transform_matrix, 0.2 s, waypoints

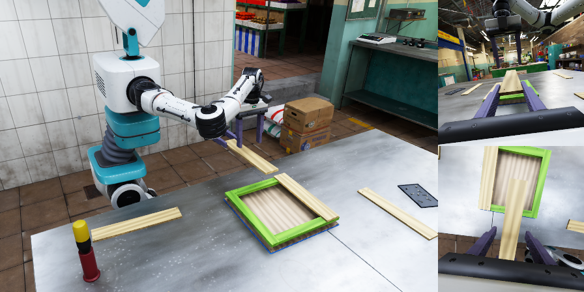R 390 -395 971, 0 -6 -100, -100 1 0, 80. L 390 -266 907, 0 -100 5, -100 0 1, 57. Base. Camera -276 -1310 1555, 44 76 -47, 87 -49 2
right matrix: -0.006 -1.000 -0.004 0.390 -0.998 0.006 -0.057 -0.395 0.057 0.004 -0.998 0.971; gripper: 0.080
left matrix: 0.010 -1.000 -0.003 0.390 0.046 0.004 -0.999 -0.266 0.999 0.010 0.046 0.907; gripper: 0.057
base: 0.000 0.000 0.000

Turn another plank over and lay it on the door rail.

right matrix: -0.006 -1.000 -0.004 0.390 -0.998 0.006 -0.058 -0.395 0.058 0.004 -0.998 0.967; gripper: 0.068
left matrix: 0.010 -1.000 -0.003 0.390 0.049 0.004 -0.999 -0.266 0.999 0.010 0.049 0.908; gripper: 0.047
